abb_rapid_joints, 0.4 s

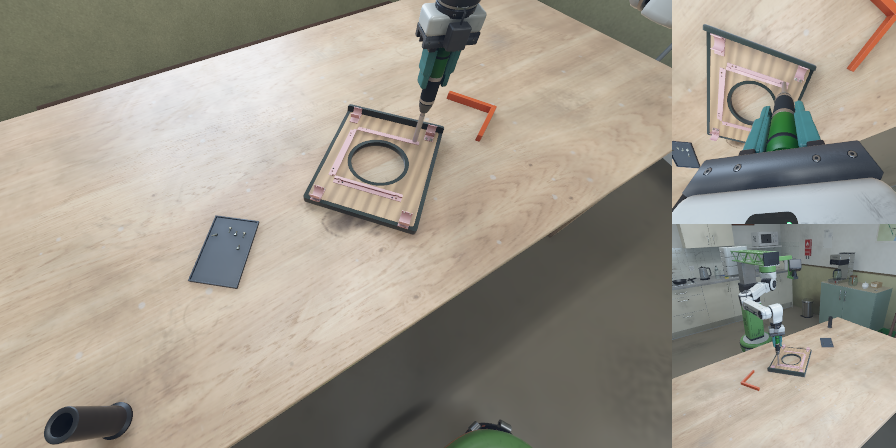R joints 62 86 -87 62 -96 89 22, 867 -286 188, 1 -1 -100, -38 -92 0, 31. Torso joints 399. Base. Head -31 59. Camera 500 160 544, 44 -27 -86, -52 -85 0
MoveAbsJ [62.3,85.8,-87.5,62.2,-95.6,89.3,22.3], vmax, fine, tool0;
g_MoveTo 30.8;
Set_torso [398.5];
Set_base [0.0,0.0,0.0];
Set_head [-31.3,59.2];

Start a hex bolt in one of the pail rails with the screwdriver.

MoveAbsJ [62.1,86.0,-87.4,61.9,-95.3,89.7,22.2], vmax, fine, tool0;
g_MoveTo 0.4;
